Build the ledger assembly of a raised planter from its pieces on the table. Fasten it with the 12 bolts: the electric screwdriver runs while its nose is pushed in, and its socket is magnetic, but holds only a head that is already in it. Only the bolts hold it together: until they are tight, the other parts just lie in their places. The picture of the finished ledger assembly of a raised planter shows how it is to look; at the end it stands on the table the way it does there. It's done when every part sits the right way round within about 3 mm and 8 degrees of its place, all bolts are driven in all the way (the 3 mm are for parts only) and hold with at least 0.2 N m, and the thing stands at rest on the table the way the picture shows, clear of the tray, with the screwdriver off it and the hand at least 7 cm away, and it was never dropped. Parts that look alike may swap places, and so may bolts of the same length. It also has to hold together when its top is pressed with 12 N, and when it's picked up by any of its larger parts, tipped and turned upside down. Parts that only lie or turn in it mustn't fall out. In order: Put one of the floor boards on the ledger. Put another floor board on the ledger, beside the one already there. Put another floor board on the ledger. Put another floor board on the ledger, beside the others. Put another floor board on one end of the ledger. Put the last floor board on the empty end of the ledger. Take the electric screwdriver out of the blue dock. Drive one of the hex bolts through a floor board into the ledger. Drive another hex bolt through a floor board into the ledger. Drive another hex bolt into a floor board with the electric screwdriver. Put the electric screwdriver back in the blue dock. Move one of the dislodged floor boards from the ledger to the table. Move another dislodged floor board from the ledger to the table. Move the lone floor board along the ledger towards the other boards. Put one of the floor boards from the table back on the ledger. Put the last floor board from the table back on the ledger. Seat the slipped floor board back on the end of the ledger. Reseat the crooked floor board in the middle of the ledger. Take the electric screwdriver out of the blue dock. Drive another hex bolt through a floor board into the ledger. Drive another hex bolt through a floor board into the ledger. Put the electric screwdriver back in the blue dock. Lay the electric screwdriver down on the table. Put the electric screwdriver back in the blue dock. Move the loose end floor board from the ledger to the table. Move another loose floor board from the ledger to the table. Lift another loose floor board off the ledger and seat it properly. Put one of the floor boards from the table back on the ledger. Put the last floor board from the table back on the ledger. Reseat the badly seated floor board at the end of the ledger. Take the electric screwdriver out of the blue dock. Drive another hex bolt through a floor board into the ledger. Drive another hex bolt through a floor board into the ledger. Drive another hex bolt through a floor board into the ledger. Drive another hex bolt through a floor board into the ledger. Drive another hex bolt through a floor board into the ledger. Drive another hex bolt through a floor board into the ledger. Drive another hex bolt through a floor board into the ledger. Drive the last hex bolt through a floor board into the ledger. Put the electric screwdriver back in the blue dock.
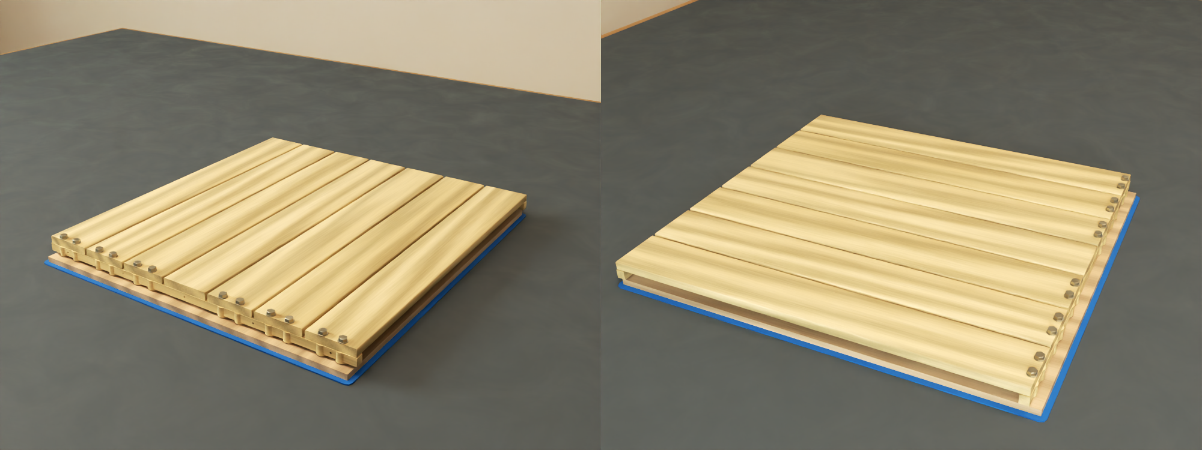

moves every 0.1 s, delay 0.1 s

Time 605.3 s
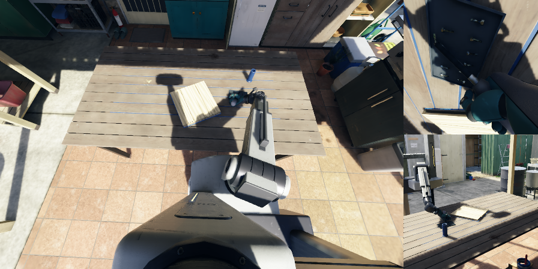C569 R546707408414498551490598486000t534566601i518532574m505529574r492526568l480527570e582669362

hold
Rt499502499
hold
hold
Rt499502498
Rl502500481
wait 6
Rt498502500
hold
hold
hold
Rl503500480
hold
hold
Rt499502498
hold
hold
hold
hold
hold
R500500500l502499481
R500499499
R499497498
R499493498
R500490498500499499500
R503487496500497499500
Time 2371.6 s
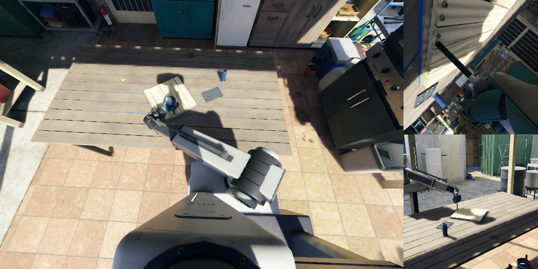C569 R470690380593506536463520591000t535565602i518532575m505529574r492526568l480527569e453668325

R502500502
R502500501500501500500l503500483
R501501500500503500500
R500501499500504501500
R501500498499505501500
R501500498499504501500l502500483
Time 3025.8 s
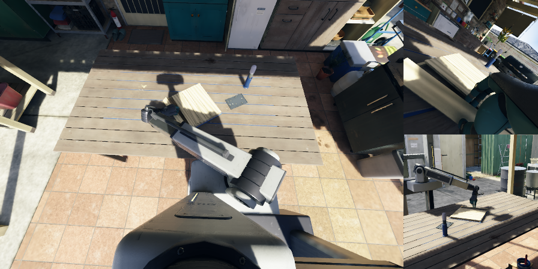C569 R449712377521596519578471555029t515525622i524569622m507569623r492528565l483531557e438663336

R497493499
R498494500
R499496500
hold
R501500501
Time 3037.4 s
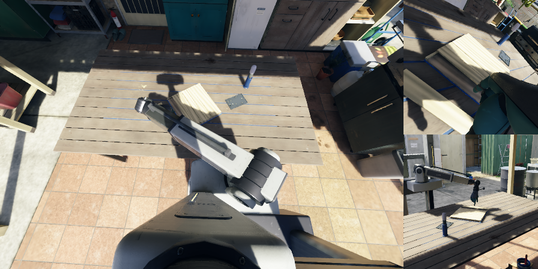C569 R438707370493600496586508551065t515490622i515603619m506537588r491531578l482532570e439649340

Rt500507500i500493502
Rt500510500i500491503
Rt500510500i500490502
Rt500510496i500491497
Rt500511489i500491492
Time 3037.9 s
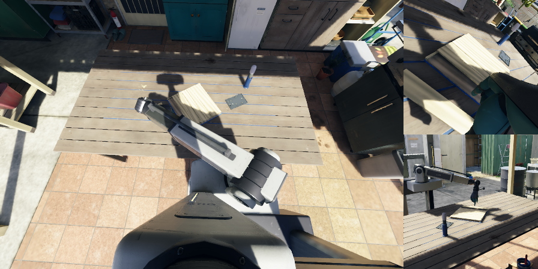C569 R438707370493600496586508551045t515503621i515590621m506536587r491531578l482532570e439649340

Rt500510487i500491487
Rt501509489i501492488
Ri500496493
Rt500502499i500499500
Rt500504498i500496499m500499498r500499498l501500499
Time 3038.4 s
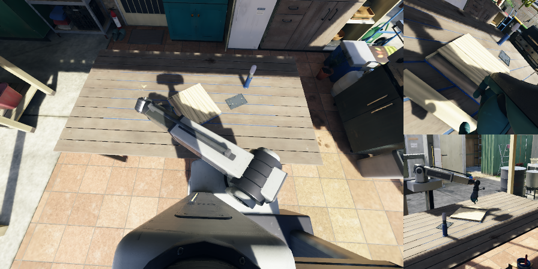C569 R438707370493600496586508551026t516516608i516580609m506536586r491531578l482532570e439649340

Rt500507498i501493498m501498496r500499496l501499496
Rt500508498i501492497m501498496l502499496
Rt500506499i501495497m501498496r500499496l502499496
Rt500496501i500505499m500502504r500501503l500501504
Rt500494501r500501503
hold
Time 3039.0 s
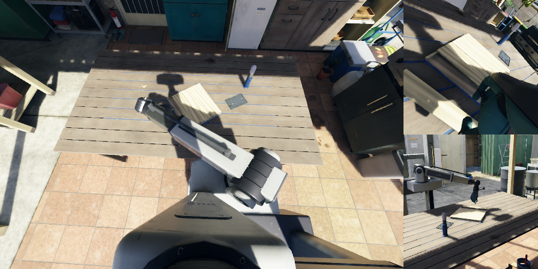C569 R438707370493600496586508551019t516521606i517575605m507535584r491531576l483531567e439649340

hold
hold
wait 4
R501499501501500500500
R500496500505501503500
R499494499510501506500
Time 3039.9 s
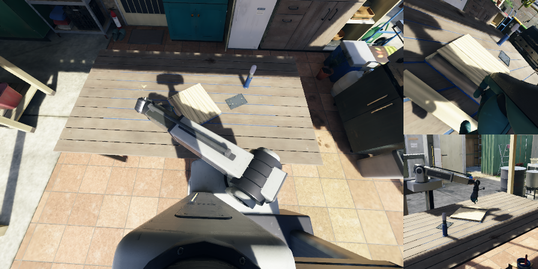C569 R437707370492600500586507551025t516518607i517579605m507536587r491532578l482532570e439648338

R499497499513501508500
R499504500515501509500
R500512500515501509500
R501519500514501508500
R501521500509501506500
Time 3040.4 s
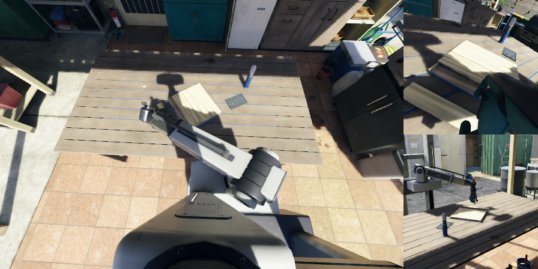C569 R436712370476593527586507551025t516517607i517579605m507536587r491532578l482532570e445654327

R501519500504501503500
R501511501501500501500
R501503501
hold
hold
hold
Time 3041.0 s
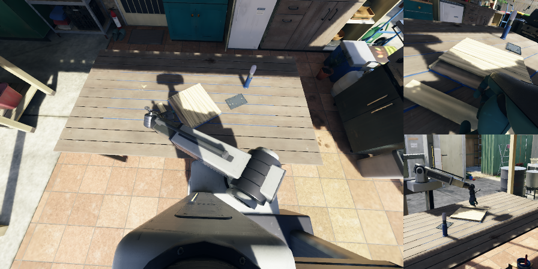C569 R436716370475592529586507551025t516517607i517579605m507536587r491532578l482532570e446659326

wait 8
R501504500
R501508499500499500500
R500509499
R500509499
R500507500
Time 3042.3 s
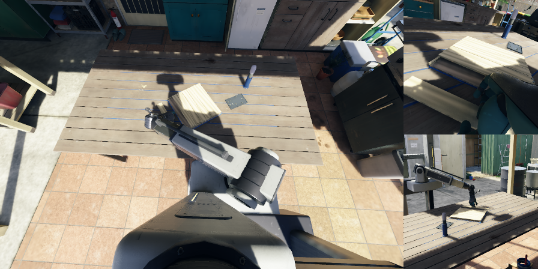C569 R436719370475592529585507552025t516517607i517579605m507536587r491532578l482532570e446663325

R501505500
R501504501
R501504501
R501503501
hold
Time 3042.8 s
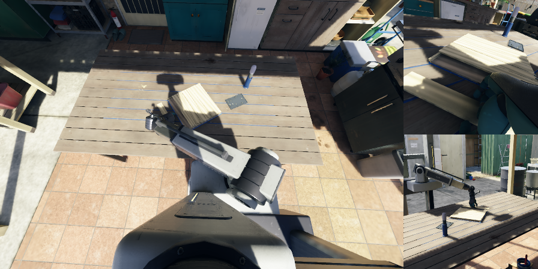C569 R436722370475592529585507552025t516517607i517579605m507536587r491532578l482532570e446664325

hold
hold
Ri499500501
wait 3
Rt500501499i499499500
Rt500504498i500496500
R500502501i500495500
Rt501504498
R500502500t501504499i501495501
Rt501505499
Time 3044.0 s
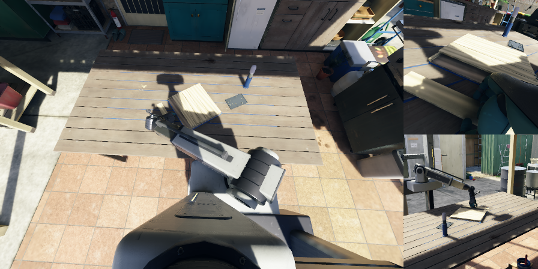C569 R436722370475592529585507552018t517522604i517575605m507536587r491532578l482532570e446665325

Rt500502500i500498500
Rt500503499i500498499m500500499r500499499
Rt500506498i500494498m500498496r500499496l501499497
Rt500508497i501491497l501499496
Rt500508498m500498496r500499496l502499496
R501502501m500498496r500499496l502499496
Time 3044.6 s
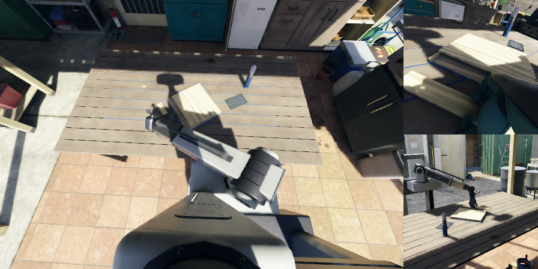C569 R436722370475592529585507552015t517524604i517573604m507534583r491531575l483531566e446665325

Rm500498496r500499496l501500496
Rm500499496r500499496l501499496
R501503501m500499496r500499496l501499496
Rm500499496r500499496l500500497
Rt501509498i501493499m500499496r500499496l500500498
Rm500499496r500499496l500501498
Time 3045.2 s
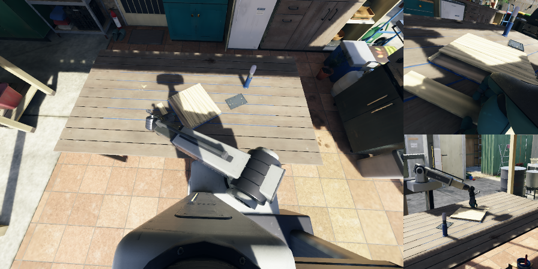C568 R436722370475592529585507552014t517523604i517572604m507532575r492529568l484530559e446665325

Rm500500496r500500496
Rt500509497r500500496l500501499
Rm500500498
R500500501m500501498r500500497
R500495501m500501498
R500492501
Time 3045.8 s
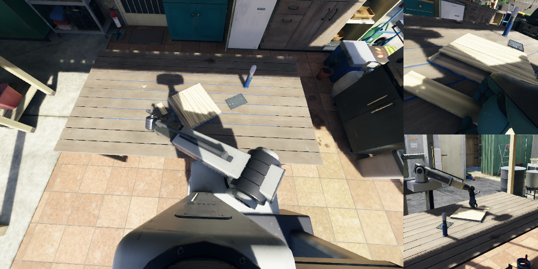C568 R436721370475592529585507552013t517524604i518572604m507532570r492528565l483531557e446664325

R501491501t501509497i501492497
R501488501i501491497
R501486501
R500485501
R500485501
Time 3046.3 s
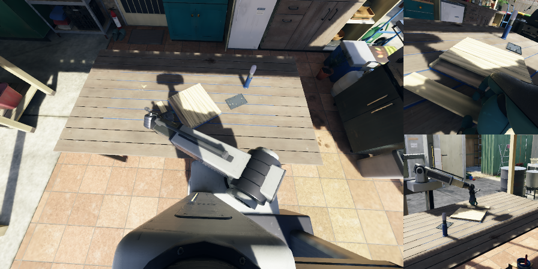C569 R436715370475592529585507552013t517525604i517572605m507533570r492528565l483531557e446658325

R500489501
hold
hold
Ri502490496
hold
hold
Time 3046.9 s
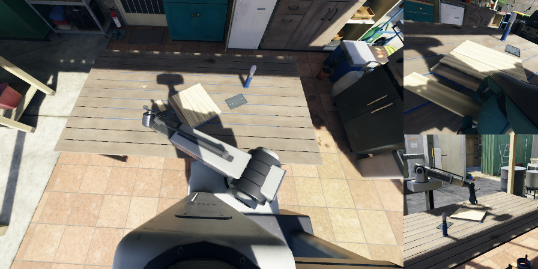C569 R436712370475592529585507552013t517525604i517572605m507533570r492528565l483531557e446656325

hold
Rt499508498
hold
hold
hold
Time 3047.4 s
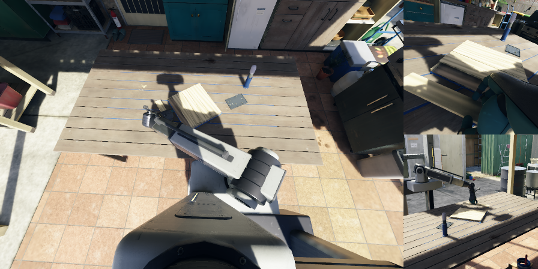C569 R436712370475592529585507552013t516525605i518572605m507533570r492528565l483531557e446656325

Rt501508497
hold
hold
hold
hold
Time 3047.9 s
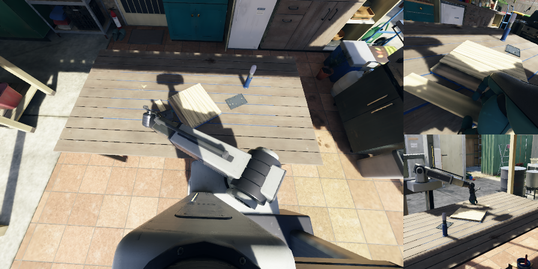C569 R436712370475592529585507552013t517525605i518572605m507533570r492528565l483531557e446656325

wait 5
R501499501
R503494502
R507488504501499499500
R514486509503499498500
R522488513505500496500
R528494516506500495500
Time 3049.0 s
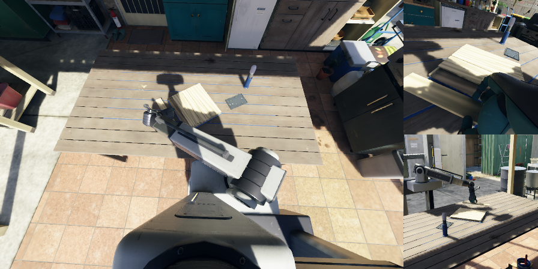C569 R440707372477592531585504553013t517525605i518572605m507533570r492528565l483531557e450653326

R530502517507500495500
R525509515506500495500
R518515511505500496500
R511517507
R507516504501500499500
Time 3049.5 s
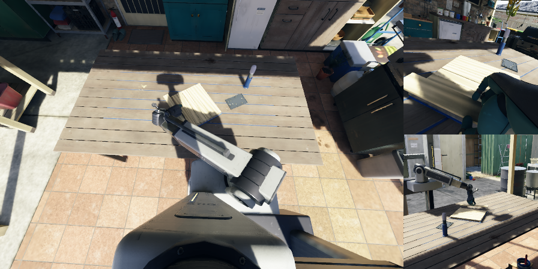C569 R453712380484590540585491553013t517525605i518572605m507533570r492528565l483531557e457661328

R504510502
hold
R501500501
hold
hold
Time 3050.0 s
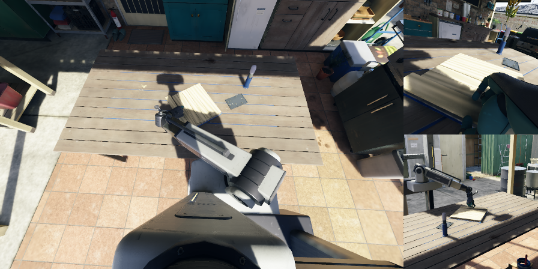C569 R454715380485590541584491553013t517525605i518572605m507533570r492528565l483531557e458663328

hold
hold
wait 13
R502501500499501499500
R503501499
R503501499498501499500
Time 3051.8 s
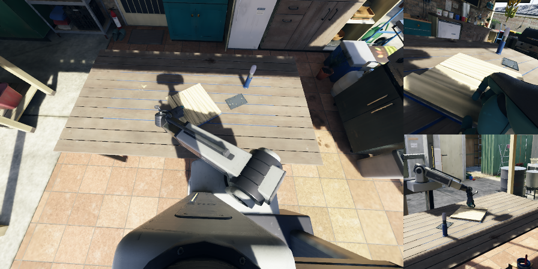C569 R454715380486591540585490552013t517525605i518572605m507533570r492528565l483531557e458663329

R503502500498502499500
R502503500
R502503500
R501503501
R501503501
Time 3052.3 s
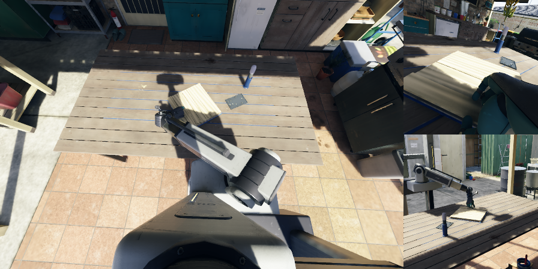C569 R455717380487591539586490551013t517525605i518572605m507533570r492528565l483531557e457664329

R501503501
R501502500
hold
hold
hold
hold
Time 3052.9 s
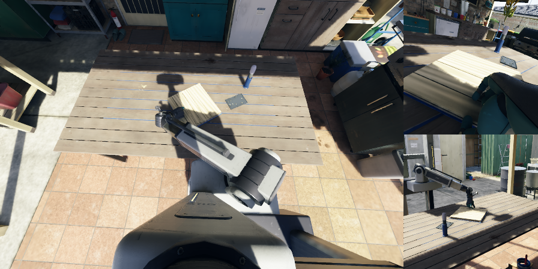C569 R455717379487591539586490551013t517525605i518572605m507533570r492528565l483531557e457665329

hold
hold
hold
hold
hold
hold
hold
hold
hold
hold
Rt500508498
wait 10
R501499501
R501497501
R501497502
Ri501491496
R500499502
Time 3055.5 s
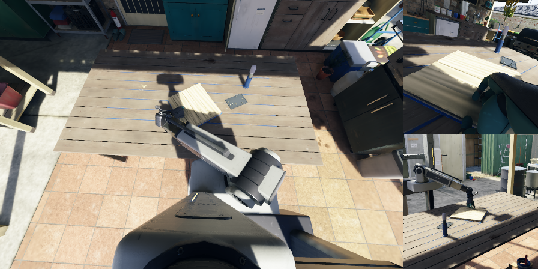C569 R455717380487591539586490551013t517524605i518572605m507533570r492528565l483531557e457664329

R500500502
R500501502
R501502501
hold
R501501501
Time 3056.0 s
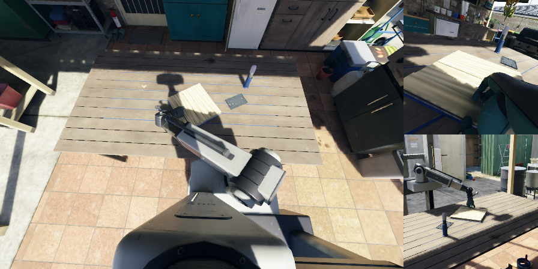C569 R455717380487591539586490551013t517524605i517571605m507533570r492528565l483531557e457665330

R501501501
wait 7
Rt499508497
hold
hold
hold
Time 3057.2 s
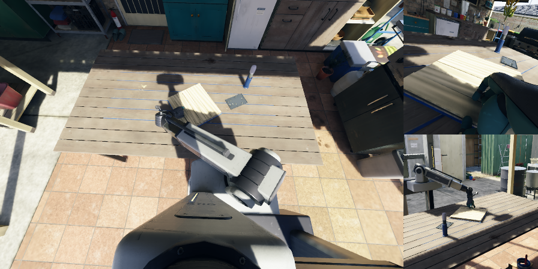C569 R455717380487591539586490551013t517524605i517571605m507533570r492528565l483531557e457665330

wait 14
Rt499506498i501494497
Rt500501500i500499500r500500499l501500500
Rt500499500i500501500r500500499l499500500
Rr499500500l500500501
Rt500498500i500502500r499500500l500500501
Rt499496501i499504500m500501506r500500503l500500502
Rt499495501i499506500m500502509r500501506l500500508
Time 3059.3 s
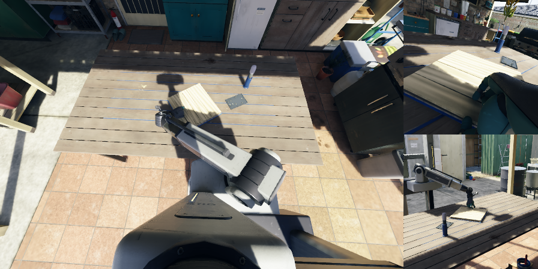C569 R455717380487591539586490551015t517523605i517573605m507533570r491528565l483531557e457665330

Rt499496501i499504500m500502509l500499508
Ri500504501m500502508l500501506
Ri500502501m500502507r500502505l500500503
Rm500501506r500502505l500501502
Ri499502501r500501503l500501502
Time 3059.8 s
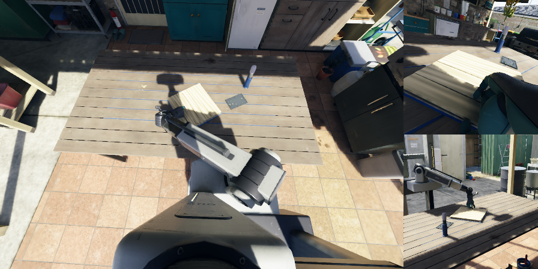C569 R455717380487591539586490551023t516518606i517578605m507536583r492530573l482531565e457665330

R501499501m499500502r500501503l500501505
R501496500l500501505
R501491500
R501486501i500499499
R502484502
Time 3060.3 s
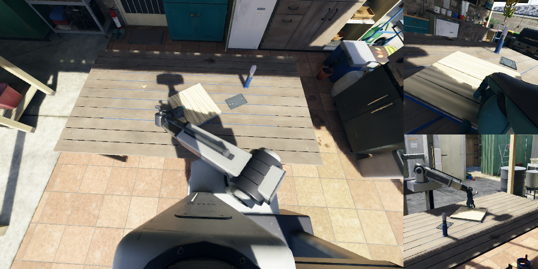C569 R455714380487591539586490551024t516518606i516579606m506536586r492532578l482532570e457662329

hold
R501497501
hold
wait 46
Rt501498502i500502504m500502503r500500501
Rt502492509i499510511m499509516r499503512l499501503
